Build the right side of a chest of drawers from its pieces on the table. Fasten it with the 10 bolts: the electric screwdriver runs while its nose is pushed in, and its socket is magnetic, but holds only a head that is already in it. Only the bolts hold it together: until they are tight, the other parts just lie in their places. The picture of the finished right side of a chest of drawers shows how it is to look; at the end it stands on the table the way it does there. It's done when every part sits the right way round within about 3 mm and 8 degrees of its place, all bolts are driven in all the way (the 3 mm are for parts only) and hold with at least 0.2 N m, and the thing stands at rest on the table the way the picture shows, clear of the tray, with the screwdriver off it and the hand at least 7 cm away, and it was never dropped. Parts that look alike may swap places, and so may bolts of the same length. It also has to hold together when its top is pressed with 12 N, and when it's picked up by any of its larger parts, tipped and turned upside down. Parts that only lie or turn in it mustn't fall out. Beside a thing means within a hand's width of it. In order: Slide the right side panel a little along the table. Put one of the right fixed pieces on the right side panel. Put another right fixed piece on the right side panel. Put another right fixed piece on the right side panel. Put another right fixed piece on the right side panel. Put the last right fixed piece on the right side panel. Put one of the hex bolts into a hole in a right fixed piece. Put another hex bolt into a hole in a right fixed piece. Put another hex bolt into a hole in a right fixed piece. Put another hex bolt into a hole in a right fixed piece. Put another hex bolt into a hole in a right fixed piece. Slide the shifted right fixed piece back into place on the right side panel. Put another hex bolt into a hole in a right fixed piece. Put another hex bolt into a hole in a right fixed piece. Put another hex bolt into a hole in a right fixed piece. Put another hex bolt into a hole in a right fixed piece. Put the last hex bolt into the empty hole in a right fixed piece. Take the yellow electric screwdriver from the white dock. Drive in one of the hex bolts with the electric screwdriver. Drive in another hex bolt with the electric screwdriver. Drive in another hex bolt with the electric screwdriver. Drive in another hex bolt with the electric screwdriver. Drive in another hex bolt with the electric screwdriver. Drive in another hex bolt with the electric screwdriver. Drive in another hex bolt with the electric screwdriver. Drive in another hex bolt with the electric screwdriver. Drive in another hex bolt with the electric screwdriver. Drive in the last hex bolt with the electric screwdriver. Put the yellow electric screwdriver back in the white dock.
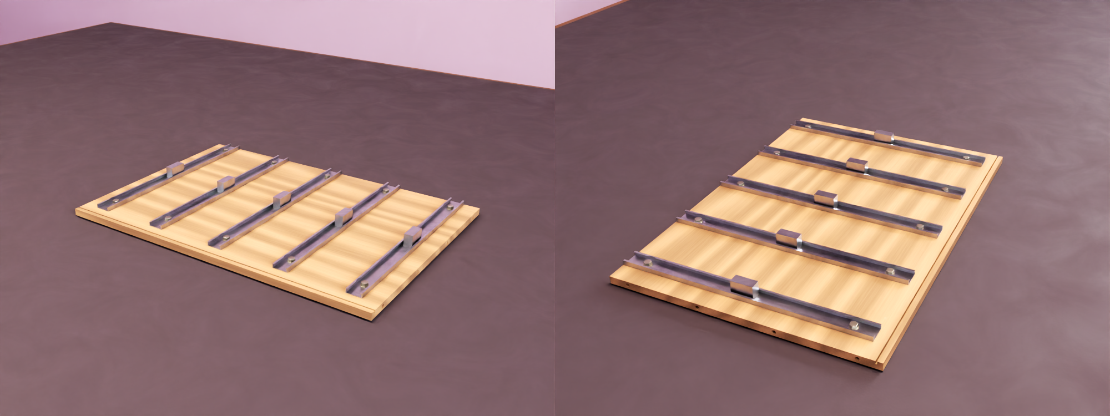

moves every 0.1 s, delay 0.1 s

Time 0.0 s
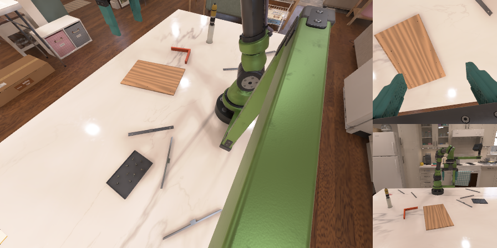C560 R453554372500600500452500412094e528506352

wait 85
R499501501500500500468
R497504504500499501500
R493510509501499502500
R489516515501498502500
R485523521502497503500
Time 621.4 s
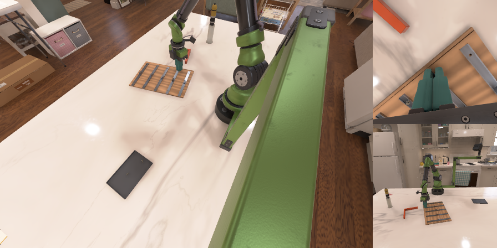C560 R491628416501600501556500417005e531514381

R500502496500540500500
R499502497500540499500
R499502497500540500500
R498502497500541500500
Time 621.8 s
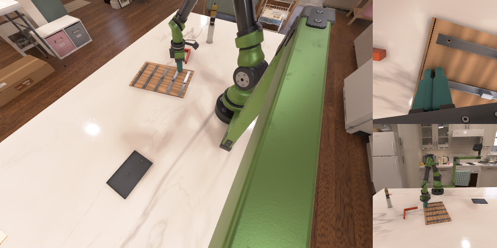C560 R491628414502600500509500400005e528514379

R498502496500541500500
R497502496500540500500
R497502496501540501500
R496502497501540501500
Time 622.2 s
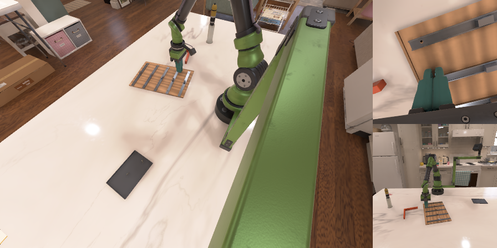C560 R491628413502600499452500412005e525514375

R496501497500541500500
R496501497499541500500
R496502497500540501500
R496502498500540501500
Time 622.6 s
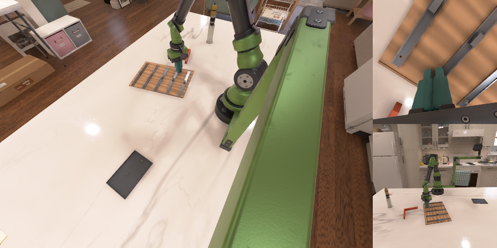C560 R490628412501600499411500454005e522514372

R496502499500540500500
R496502499499540500500
R497502500500540500500
R497502500500540500500
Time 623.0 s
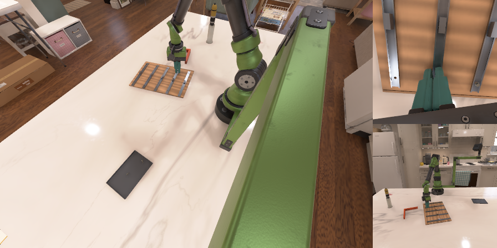C560 R488628411500600499401500510005e519514369

R497502501500540500500
R497502502499541500500
R497502502500541500500
R498502502500540500500
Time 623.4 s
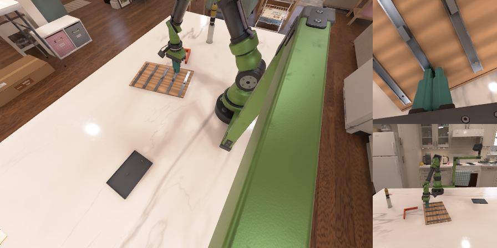C560 R487628412499600499423500563005e515516366

R498502502500540500500
R499502503500540500500e492505495
R499502503500540500500
R499502503500541500500
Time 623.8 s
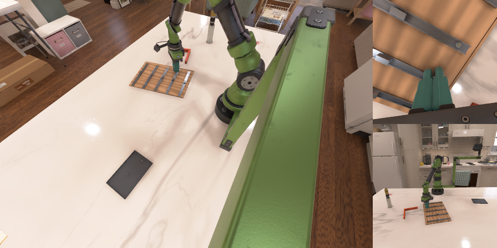C560 R486628413499600500470500596005e511518363

R500503503500541500500
R500503503500540500500
R501503502500540500500
R501502502500541500500
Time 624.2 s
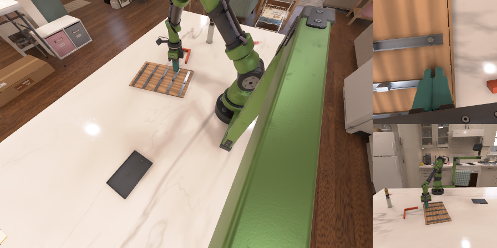C560 R486628415499600500528500596005e506520360

R502502502500540500500
R502501502500537500500
R503501501500534500500
R503501501500530500500
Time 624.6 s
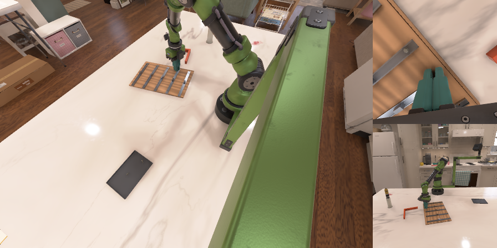C560 R487628416499600501576500565005e502524356

R502501500500527500500
R502501500500526500500
R502501500500526500500
R502501499499526500500e489512491
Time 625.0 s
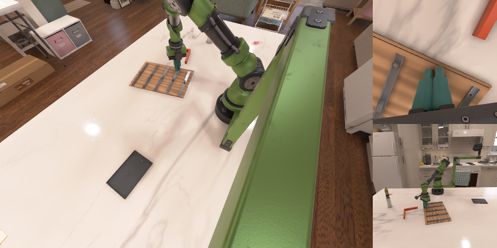C560 R488628417499600502596500529005e498527353

R502501499500524500500e485517488
R501501499500520500500e485519487
R501501499500515500500e487517489
R500500499
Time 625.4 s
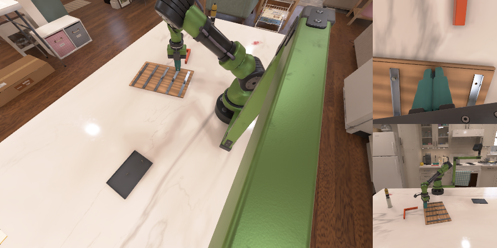C560 R489628417500600502600500492005e492535347

R499500499500502500500e495507496
hold
R499500499
hold
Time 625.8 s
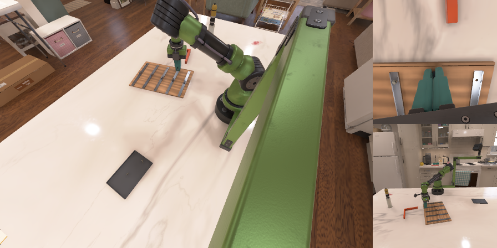C560 R489628417500600502599500488005e490537346

hold
hold
R499500499499500500514
R499500499499500500508
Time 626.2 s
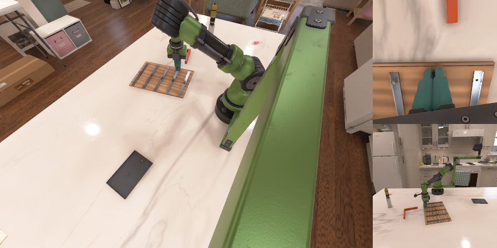C560 R489628417500600502599500488005e490537346

hold
hold
hold
hold
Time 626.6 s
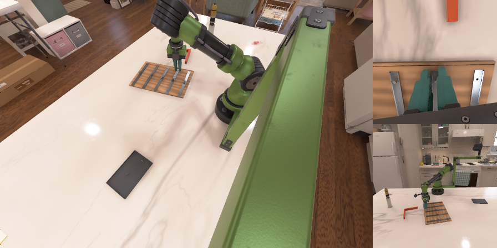C560 R488628416500600501599500488013e490537346

R500499501
R500498501e498503498
R500495499
R500493495e499502490
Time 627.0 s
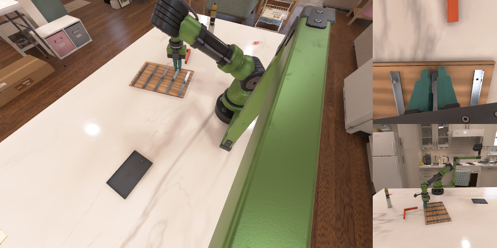C560 R489628417500600501599500488013e490537346

R500492490e498504485
R499492486e497506481
R498494487
R498496492e500502489
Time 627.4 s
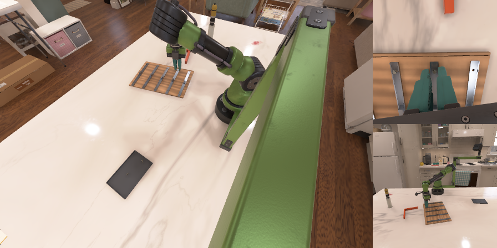C560 R488624412500600501599500488013e490538339

R499497496
hold
hold
hold
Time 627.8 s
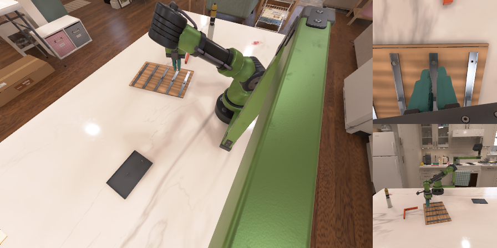C560 R488623411500600501599500488013e489539337

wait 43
R500500499500499500513
R499498498500496500500
R497495495500490500500
R495494491500481500500
R493494487500472500500
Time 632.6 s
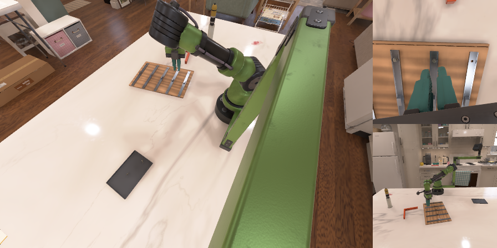C560 R487622409500600501600500498019e492536336

R492494483500464500500
R491495480500458500500
R491496478500456500500
R491497477499455500500
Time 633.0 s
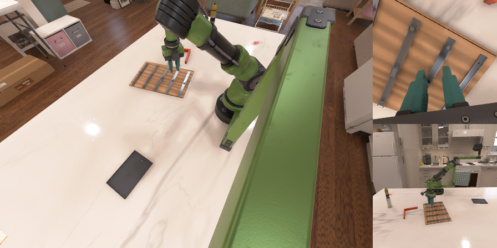C560 R484620403500600501590500544026e497529333

R491497475499455500500
R490497474500456500500
R489496474500456500500
R490496474500455500500
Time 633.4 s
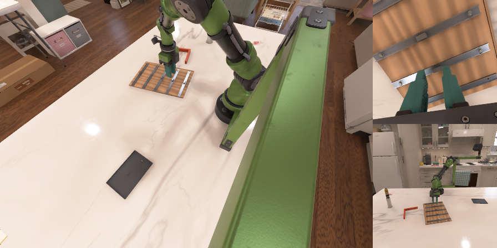C560 R480619392499600501544500590026e506520331

R493496473500455500500
R494497472499456500500e524482508
R493497471499456501500
R493496471499456501500e523484513
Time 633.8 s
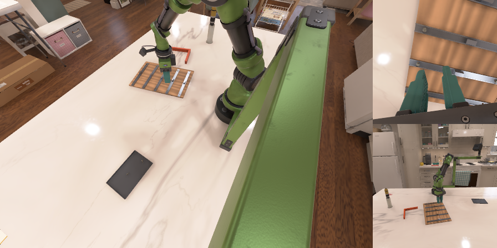C560 R476617381499600500479500598026e515513332

R494496469500455500500
R495496470500455500500
R496496470499456500500
R496496471499456500500
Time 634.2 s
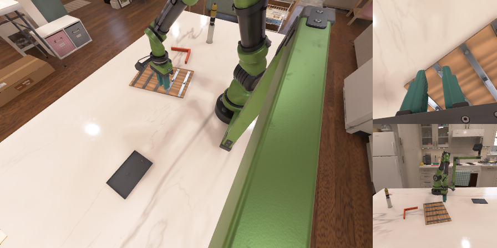C560 R474616368499600499423500564026e524508335

R496497472499456501500
R495498471498456500500
R496498470498456500500
R495498469499455500500
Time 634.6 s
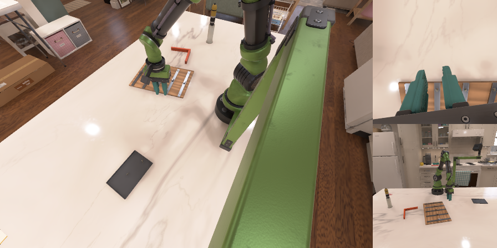C560 R472614354500600496400500495026e527506336

R494499469499455500500
R493501469498455499500
R494502468498456498500
R493502466498456498500
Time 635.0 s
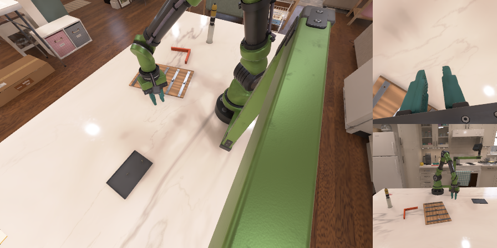C560 R469614342503600496419500441026e527506336

R492501464498456498500
R490500463499456497500
R489501461499456497500
R488503458499457496500
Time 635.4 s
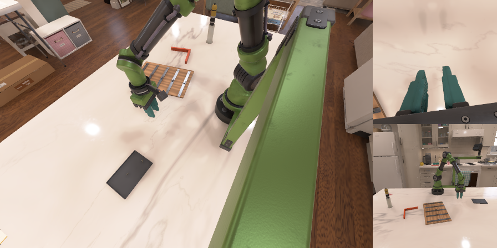C560 R465614325510600499480500402026e520510331

R486504456500459495500
R485504454501461495500
R483506454502465495500e475524481
R481508455503469495500e471529483
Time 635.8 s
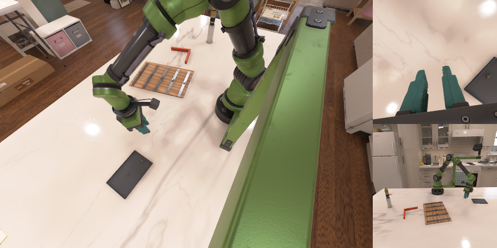C560 R460616309515599505532500405026e513516326

R481509454503473495500e470535482
R482509454504478495500e472540478
R484511455504482495500e474546475
R485512459504486496500e478550475
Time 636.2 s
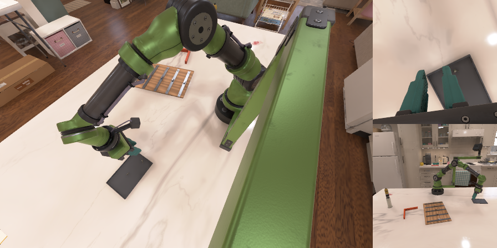C560 R452619289519597518567501426026e501531317

R488512466504491497500
R492510475503495498500e490540481
R496508486501497499500
R497506495500499500500
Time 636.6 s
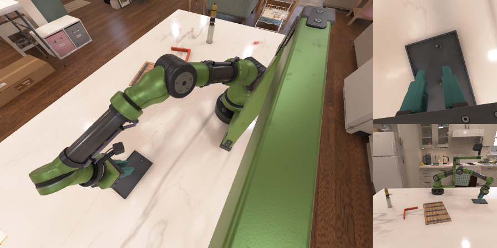C560 R448624274521594527578500437026e494551307

hold
hold
hold
hold
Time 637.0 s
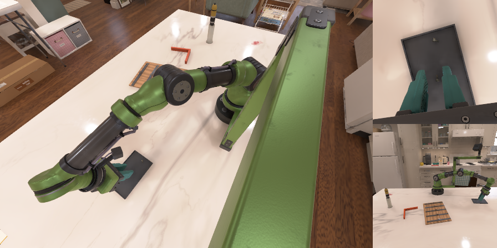C560 R447625273521594527579500438026e493554306

R500500500
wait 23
R500500500500500500495
hold
R500501500e497503504
R500503500
R501504500
R502503499500499500495
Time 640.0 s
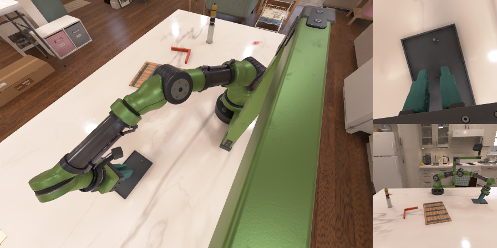C560 R447626273521594527578501438021e492554307

R501503499
R500503499500499500495
R500504499
R500505500
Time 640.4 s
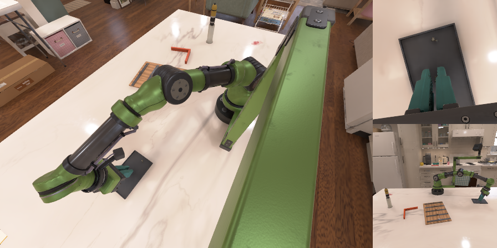C560 R447627273520594527579500439011e492554307

R500506500
R500504500
R500502500
hold
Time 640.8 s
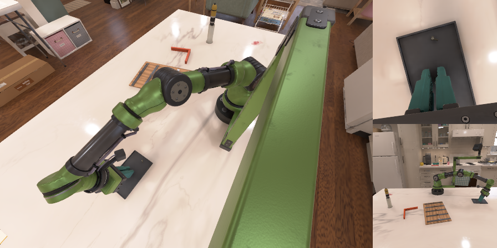C560 R447629273520594527579500439011e492556307

hold
R500500500500500500497
hold
hold
R500500500500500500497
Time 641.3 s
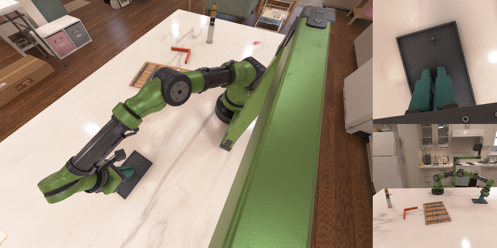C560 R447629273520594527579500439007e492556307

hold
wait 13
R500499500
R500497500
R500493501
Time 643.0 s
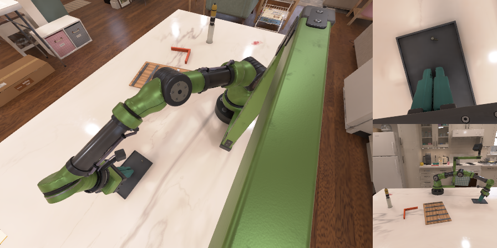C560 R447629273520594527579500439006e492555307

R501488505
R503484511
R505482521500499500500
R507483532500497500500e503465529
